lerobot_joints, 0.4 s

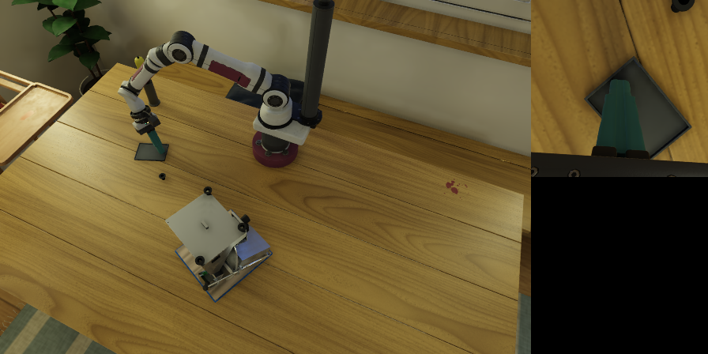R joints 72 57 80 -4 70 13, 187 -381 18, 14 32 -94, 91 -41 0, 0. Camera 768 315 1054, -51 -23 -83, -41 91 -1
{"j1.pos": 71.8, "j2.pos": 56.9, "j3.pos": 79.8, "j4.pos": -3.6, "j5.pos": 69.7, "j6.pos": 12.9, "grip.pos": 0}

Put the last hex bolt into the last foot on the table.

{"j1.pos": 72.5, "j2.pos": 57.9, "j3.pos": 77.6, "j4.pos": -4.6, "j5.pos": 71.4, "j6.pos": 12.2, "grip.pos": 0}
